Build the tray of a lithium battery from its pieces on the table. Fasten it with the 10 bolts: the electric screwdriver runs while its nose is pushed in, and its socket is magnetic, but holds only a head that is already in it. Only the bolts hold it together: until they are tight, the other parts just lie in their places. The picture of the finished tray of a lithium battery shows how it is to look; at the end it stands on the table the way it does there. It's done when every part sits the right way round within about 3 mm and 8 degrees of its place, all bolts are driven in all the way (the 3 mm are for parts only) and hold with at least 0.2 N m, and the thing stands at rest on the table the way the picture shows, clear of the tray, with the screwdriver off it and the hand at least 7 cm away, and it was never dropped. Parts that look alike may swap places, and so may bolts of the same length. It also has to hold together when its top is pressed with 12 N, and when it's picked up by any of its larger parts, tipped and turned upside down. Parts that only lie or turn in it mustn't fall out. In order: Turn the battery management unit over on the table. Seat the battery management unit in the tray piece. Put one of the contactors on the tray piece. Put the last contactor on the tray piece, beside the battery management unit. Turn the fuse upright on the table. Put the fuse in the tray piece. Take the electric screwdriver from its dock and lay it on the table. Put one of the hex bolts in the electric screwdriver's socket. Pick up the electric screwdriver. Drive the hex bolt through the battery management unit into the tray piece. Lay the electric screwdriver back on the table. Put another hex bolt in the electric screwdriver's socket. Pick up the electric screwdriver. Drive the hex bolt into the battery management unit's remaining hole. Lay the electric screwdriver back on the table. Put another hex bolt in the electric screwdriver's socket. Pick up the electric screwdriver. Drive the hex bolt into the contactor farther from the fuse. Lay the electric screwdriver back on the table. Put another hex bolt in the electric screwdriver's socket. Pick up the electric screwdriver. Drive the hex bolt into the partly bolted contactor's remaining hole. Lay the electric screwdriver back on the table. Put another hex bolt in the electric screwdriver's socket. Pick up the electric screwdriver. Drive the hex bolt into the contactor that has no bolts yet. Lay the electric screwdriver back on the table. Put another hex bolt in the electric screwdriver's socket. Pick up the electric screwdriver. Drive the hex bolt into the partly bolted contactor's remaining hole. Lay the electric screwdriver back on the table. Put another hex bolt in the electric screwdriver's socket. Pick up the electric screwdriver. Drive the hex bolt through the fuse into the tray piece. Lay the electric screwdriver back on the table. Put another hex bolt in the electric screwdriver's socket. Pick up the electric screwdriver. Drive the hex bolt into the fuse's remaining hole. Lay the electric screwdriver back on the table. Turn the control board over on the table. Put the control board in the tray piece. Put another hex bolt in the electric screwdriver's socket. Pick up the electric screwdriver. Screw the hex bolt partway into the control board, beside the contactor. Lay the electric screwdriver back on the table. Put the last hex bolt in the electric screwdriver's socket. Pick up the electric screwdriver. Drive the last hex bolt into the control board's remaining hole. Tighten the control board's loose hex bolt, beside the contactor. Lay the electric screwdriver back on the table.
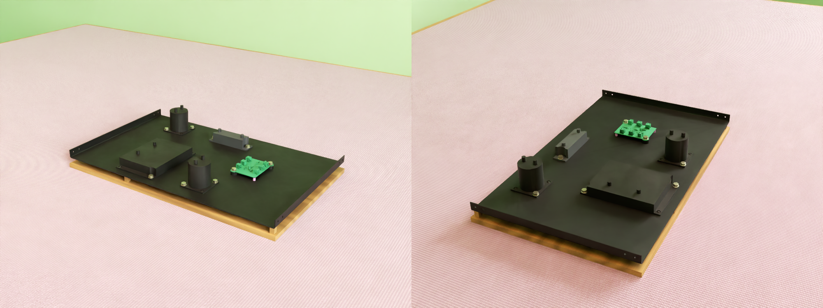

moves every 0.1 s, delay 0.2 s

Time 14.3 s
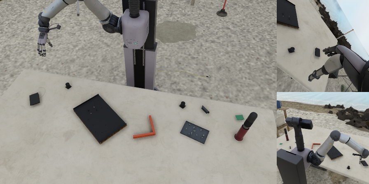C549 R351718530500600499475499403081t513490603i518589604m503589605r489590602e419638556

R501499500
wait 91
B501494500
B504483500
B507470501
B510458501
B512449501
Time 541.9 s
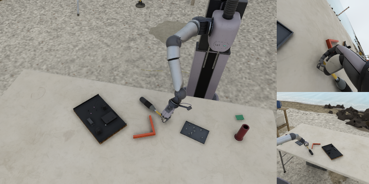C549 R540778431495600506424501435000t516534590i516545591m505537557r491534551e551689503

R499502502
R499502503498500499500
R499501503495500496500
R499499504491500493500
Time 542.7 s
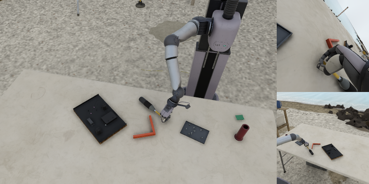C549 R540779431503600496424500435000t516533590i516545591m505537557r491534551e546689507

R501499502509500488500
R501499502511500487500
R502499501511500487500
R502499501508500490500t499502499
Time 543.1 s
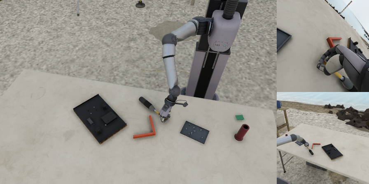C549 R540779432516599500424513436000t516533591i516545591m505537557r491534551e546690508

R502498500502500497500
R501498500495500505500
R501498500490500512500
R501499500487500515500
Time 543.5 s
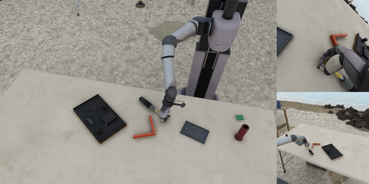C549 R541779432525596507426524437000t515533590i516545591m505537557r491534551e546691507

R500500500485499517500
R500500499485499517500
R500500499485499516500
R500500499486500514500
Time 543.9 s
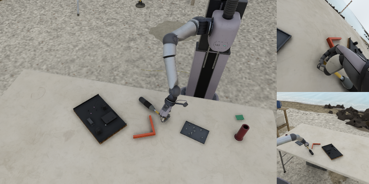C549 R540779431507599493424501435000t515534590i516545591m505537557r491534551e546688507

R500499499488500512500
R500499499490500508500
R501499499493499499500
R501499501497498490500
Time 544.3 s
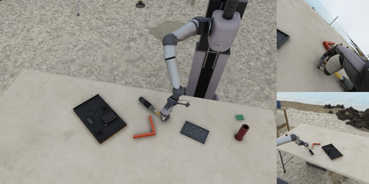C549 R539779431491597477426478437000t515534590i516545591m505537557r491534551e546690508

R501498502500498483500
R501497502502498480500
R501498502505499483500
R501498501506499487500
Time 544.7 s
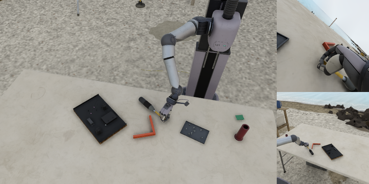C549 R539779431503597474424485436000t515534590i516545591m505537557r491534551e543690511

hold
R501498500502500497500
R502499499
R503500497
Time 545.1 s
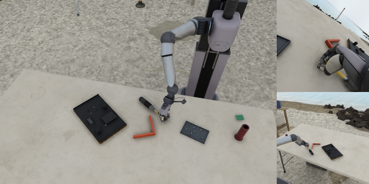C549 R540779431517596479424499435000t515534590i516545591m505537557r491534551e544687510

R504500496
R505499496
R505499497
R504499498
